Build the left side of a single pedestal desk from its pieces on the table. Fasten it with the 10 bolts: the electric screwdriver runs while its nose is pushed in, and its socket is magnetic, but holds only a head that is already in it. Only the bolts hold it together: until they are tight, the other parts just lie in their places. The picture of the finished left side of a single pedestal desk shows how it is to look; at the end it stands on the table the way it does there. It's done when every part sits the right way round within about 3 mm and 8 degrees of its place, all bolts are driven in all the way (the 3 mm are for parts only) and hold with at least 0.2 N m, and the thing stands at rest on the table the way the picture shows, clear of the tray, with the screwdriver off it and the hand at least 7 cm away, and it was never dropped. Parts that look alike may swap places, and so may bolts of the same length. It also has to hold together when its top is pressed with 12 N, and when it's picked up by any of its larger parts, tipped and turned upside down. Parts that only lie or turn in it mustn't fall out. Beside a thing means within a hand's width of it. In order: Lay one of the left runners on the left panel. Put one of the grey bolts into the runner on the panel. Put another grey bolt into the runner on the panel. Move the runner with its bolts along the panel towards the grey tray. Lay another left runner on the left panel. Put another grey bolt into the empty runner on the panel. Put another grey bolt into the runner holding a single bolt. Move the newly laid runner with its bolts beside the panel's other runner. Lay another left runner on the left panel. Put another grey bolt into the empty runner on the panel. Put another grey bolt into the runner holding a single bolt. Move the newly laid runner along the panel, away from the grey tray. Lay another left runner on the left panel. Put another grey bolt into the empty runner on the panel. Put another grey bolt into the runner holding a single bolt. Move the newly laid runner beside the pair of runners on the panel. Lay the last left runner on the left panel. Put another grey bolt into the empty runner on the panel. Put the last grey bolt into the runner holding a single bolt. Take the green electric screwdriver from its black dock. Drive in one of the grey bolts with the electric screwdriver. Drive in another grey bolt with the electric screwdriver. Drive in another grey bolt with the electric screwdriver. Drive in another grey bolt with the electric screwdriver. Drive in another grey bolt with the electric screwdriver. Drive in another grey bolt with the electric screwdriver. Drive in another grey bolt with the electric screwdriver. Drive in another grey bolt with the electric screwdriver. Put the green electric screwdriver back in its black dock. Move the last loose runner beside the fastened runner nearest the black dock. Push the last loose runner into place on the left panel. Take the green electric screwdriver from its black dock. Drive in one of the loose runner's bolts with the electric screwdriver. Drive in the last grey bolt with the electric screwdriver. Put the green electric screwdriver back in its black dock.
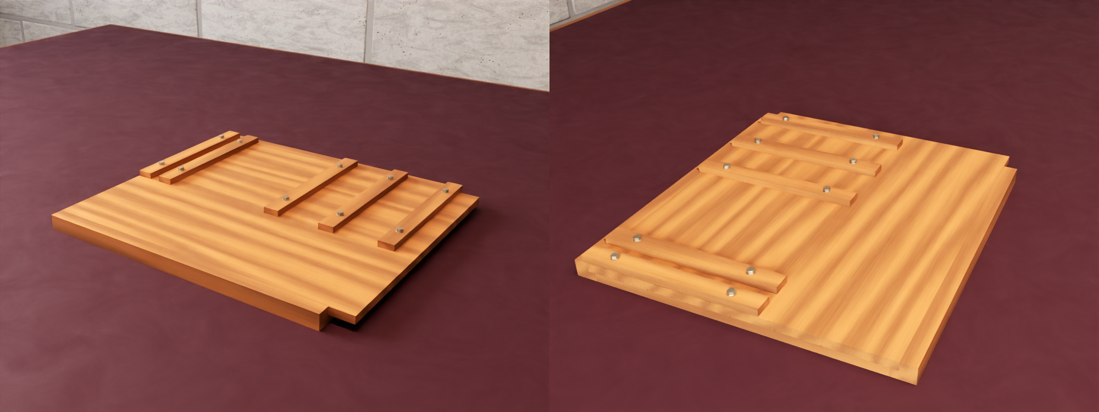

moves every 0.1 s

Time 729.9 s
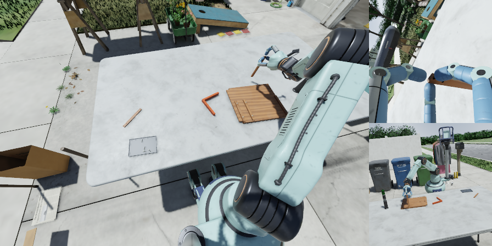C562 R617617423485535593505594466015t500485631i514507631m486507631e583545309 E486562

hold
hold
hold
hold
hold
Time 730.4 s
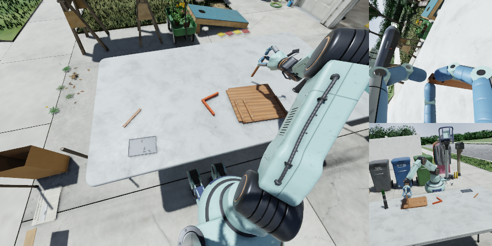C562 R617618423485535593505594466015t500485631i514507631m486507631e584545309 E486562

hold
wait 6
R500502499
R500506495
R501512489
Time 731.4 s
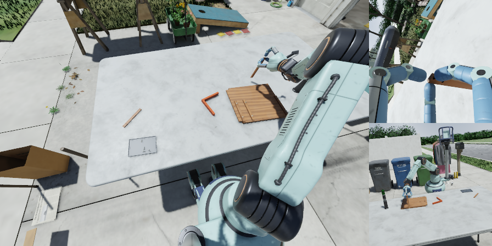C562 R617619421485535593505594466015t500485631i514507631m486507631e584545309 E486562

R503518482
R504520475
R505513468
R506504464
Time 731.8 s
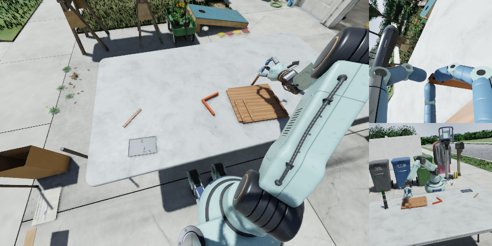C562 R619626409485535593504594466015t500485631i514507631m486507631e586544307 E486562

R506500463
R506501463
R507504463499500499500
R506508464498500499500
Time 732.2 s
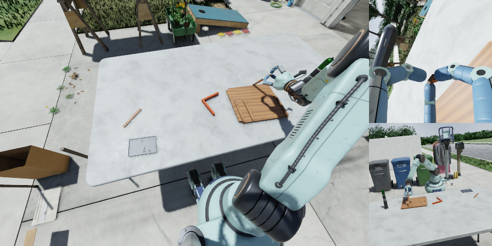C562 R621627392486535593505594465015t500485631i514507631m486507631e588538301 E486562

R506513466497499500500
R506518468497499500500
R505523471496500499500t500501500i498499499
R504526473496500499500m502499500
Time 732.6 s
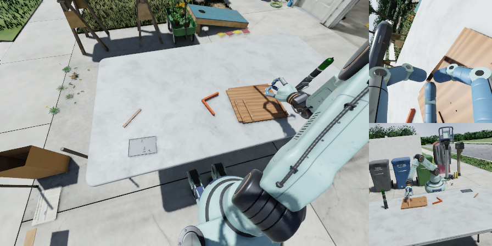C562 R624636378486540591506592461012t500485631i512506630m488507630e592537298 E486562

R504529476496500500500t500501500i499499500
R504531479496500500500t500501500i499499500
R503533483496500499500t500501500i498499500
R502533486496500499500t500500501i502501502m498501502
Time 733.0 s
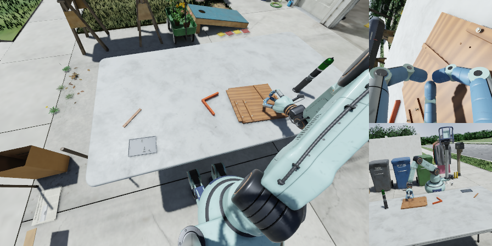C562 R625650369486545588507589455009t500486631i510505630m489506631e598543298 E486562

R502527491497500500500
R502518494498500500500
R501509497i501501501
R500502499499500500500
